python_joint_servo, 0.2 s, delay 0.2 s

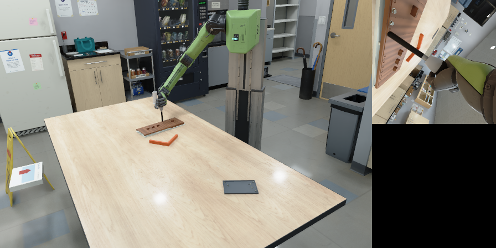R joints -23 43 48 69 -51, 327 -510 155, 94 -33 -5, 33 94 -2, 0, tips 35 64 102, 20 38 68, 6 37 67, -10 34 61. Torso joints 860. Base. Camera 1853 431 778, -83 -39 -40, -41 91 -4
arm.servo_j([-0.408, 0.743, 0.832, 1.196, -0.885])
arm.gripper.move(0.000)
arm.move_thumb(0.035, 0.064, 0.102)
arm.move_index(0.020, 0.038, 0.068)
arm.move_middle(0.006, 0.037, 0.067)
arm.move_ring(-0.010, 0.034, 0.061)
torso.move(0.860)
base.move(0.000, 0.000, 0.000)

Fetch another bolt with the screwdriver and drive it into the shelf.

arm.servo_j([-0.410, 0.744, 0.827, 1.215, -0.892])
arm.move_thumb(0.035, 0.065, 0.101)
arm.move_index(0.020, 0.044, 0.058)
arm.move_middle(0.006, 0.046, 0.057)
arm.move_ring(-0.010, 0.043, 0.053)
torso.move(0.862)
base.move(0.000, 0.000, -0.001)
